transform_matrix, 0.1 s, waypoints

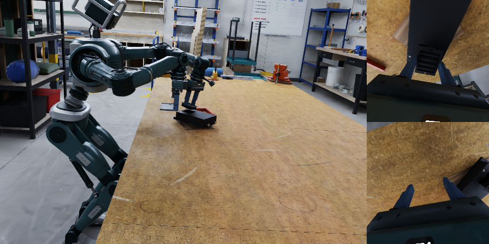R 440 -271 142, 0 0 -100, 0 100 0, 74. L 511 -56 104, -20 0 -98, -61 -78 13, 54. Base. Camera 431 -1693 511, 3 95 -30, 100 -1 6
right matrix: -1.000 -0.002 -0.005 0.440 -0.002 1.000 0.004 -0.271 0.005 0.004 -1.000 0.142; gripper: 0.074
left matrix: 0.762 -0.615 -0.202 0.511 -0.628 -0.779 0.001 -0.056 -0.158 0.127 -0.979 0.104; gripper: 0.054
base: 0.000 0.000 0.000

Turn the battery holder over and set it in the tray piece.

right matrix: -1.000 0.003 -0.003 0.440 0.003 1.000 0.009 -0.270 0.003 0.009 -1.000 0.142
left matrix: 0.761 -0.617 -0.201 0.511 -0.632 -0.775 -0.018 -0.056 -0.144 0.141 -0.979 0.098; gripper: 0.050
